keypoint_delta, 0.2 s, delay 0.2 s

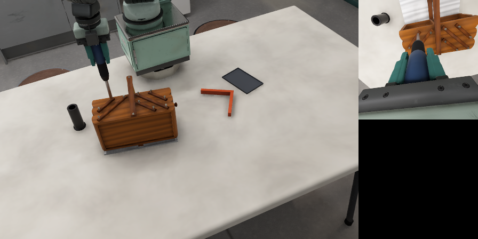R -291 594 880, 0 100 0, 99 0 17, 34. Camera 920, -5 70 71, 100 8 0

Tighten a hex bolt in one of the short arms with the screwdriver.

R500505500533499506468499495
